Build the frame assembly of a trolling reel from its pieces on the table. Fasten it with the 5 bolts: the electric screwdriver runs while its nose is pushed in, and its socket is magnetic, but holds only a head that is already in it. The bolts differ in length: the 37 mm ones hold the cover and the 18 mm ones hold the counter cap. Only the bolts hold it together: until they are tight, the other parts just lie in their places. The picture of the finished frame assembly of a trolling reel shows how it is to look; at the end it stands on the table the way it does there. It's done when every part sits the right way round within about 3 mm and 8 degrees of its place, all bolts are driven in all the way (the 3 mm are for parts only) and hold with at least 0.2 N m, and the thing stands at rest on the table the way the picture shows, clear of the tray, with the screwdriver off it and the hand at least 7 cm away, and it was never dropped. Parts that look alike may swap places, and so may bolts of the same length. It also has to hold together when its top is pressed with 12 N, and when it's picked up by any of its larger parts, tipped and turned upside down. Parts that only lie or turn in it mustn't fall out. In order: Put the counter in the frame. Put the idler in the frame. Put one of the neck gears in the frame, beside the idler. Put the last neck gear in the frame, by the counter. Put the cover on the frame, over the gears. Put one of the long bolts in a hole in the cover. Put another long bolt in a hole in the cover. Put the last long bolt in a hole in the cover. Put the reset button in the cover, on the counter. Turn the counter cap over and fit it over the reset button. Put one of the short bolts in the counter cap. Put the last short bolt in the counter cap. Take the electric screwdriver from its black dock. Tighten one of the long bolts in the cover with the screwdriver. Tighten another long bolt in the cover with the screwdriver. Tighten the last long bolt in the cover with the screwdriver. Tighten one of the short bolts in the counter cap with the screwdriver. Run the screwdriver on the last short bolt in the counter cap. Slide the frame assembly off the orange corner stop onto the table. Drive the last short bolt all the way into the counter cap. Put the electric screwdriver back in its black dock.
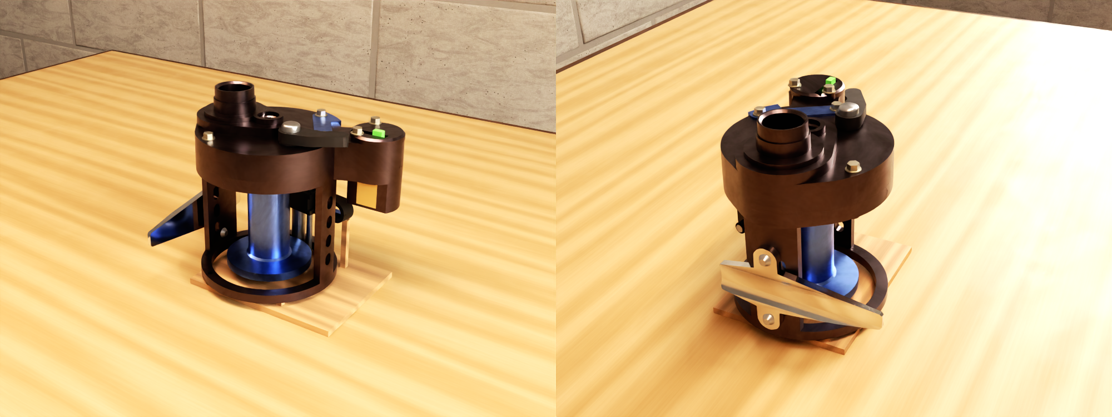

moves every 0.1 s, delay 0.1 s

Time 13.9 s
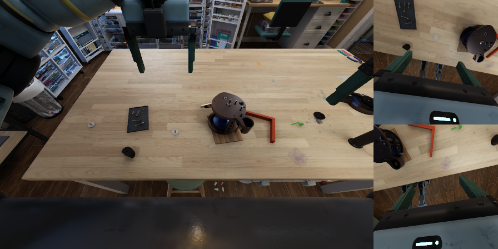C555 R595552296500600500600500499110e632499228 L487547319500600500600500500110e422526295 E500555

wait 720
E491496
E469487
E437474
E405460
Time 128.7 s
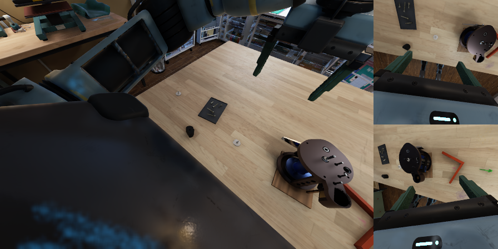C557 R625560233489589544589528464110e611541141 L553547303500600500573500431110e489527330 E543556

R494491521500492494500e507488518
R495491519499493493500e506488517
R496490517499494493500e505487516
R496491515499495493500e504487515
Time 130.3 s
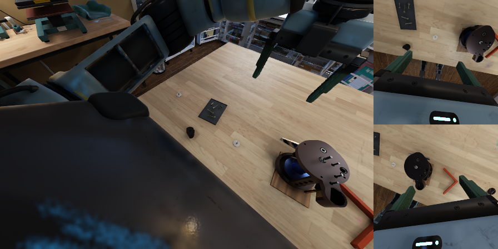C557 R621552250506593537599500484110e615527157 L553550303500600500573500431110e489529331 E543556

hold
R500502500
hold
hold
hold
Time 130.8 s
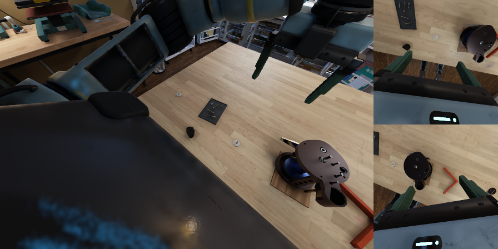C557 R622552251506593537599500484110e615527157 L553550303500600500573500431110e489529331 E543556

hold
L499501500500499500487
L494507502500496500500e492499505
L488514504500492500484e482497510
Re500501500 L480522506500486500500e472494515
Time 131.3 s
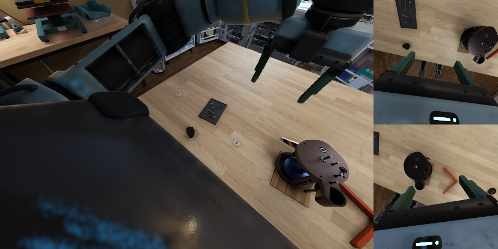C557 R622553251506593537599500484110e615527158 L551555305500600500577500436086e486530333 E543556

L474530507500481500500e464491517
L470534508500479500500e461492516
Re500501501 L471530508500479499483e463496513
L476529506499483501500
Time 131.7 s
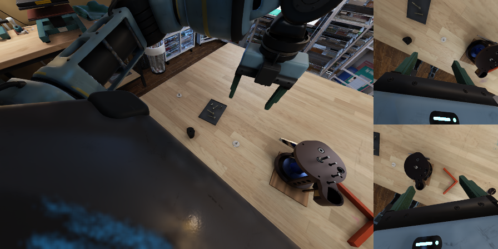C556 R622553251506593537599500484110e615527157 L539568308501600500593500462072e470527340 E543556

L484519504499489501491
L485516504500489500500
L480525505500485500500
L475529506500482500500
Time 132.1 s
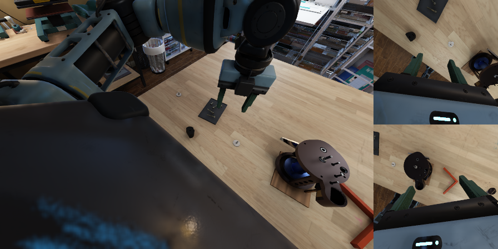C557 R622551251506593537599500484110e615527158 L531576310500600500598500482063e461531343 E543556

L472531506500480500484
L475527505500483500500e473510504
Re500500500 L480521504500487500500
L479525505500485500500e477510502
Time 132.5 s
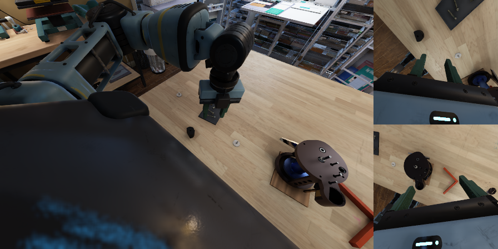C556 R622552251506593537599500484110e615527157 L521589312500600500600500508047e450537345 E543556

L474533506499481500500
L472532508500480500500
L471533508500481500500
L478524506500485500500
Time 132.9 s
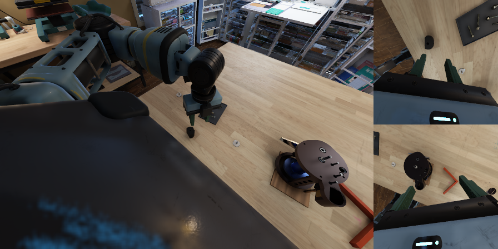C557 R622552251506593537599500484110e615527157 L509603315500600500593500536047e437543345 E543556

L485516503500489500500
L492509501
hold
hold
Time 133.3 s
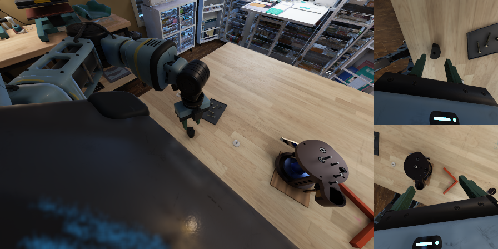C557 R622552251506593537599500484110e615527158 L504608316500600500589500545047e432546344 E543556

hold
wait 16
L500500500500499500500
hold
hold
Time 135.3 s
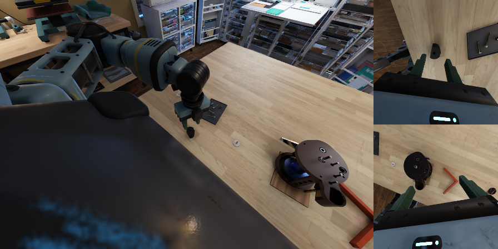C557 R622552251506593537599500484110e615527158 L504608316500600500589500546047e432546344 E543556

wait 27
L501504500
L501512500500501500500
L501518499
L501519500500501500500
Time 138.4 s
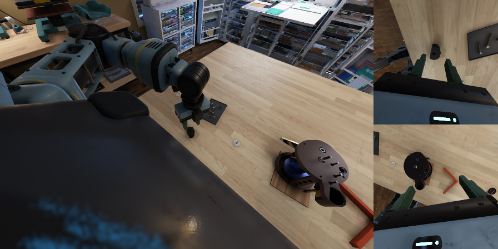C557 R622552251506593537599500484110e615527158 L505611316500600500589500545047e433548344 E543556

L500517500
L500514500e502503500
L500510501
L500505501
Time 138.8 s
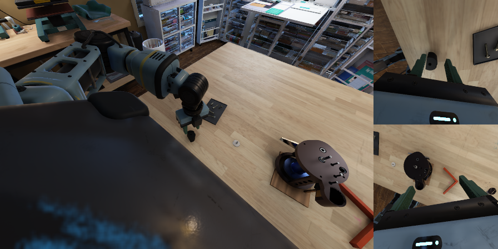C557 R622552251506593537599500484110e615527158 L505618316500600500590500544047e434550344 E543556

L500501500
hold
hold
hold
